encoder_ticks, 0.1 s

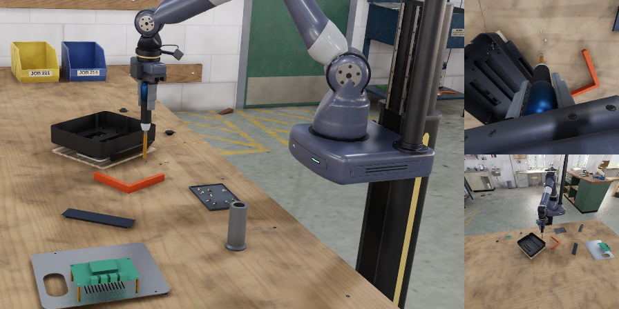R joints 28 47 72 0 61 -45, 525 -251 180, 0 0 -100, -29 96 -1, 34. Torso joints 528. Base. Camera 1024 1420 664, -39 -86 -33, -92 39 8
2370,2584,2864,2046,2742,1536,34,528,0,0,2048

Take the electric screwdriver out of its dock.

2368,2586,2858,2046,2745,1537,0,528,0,0,2048
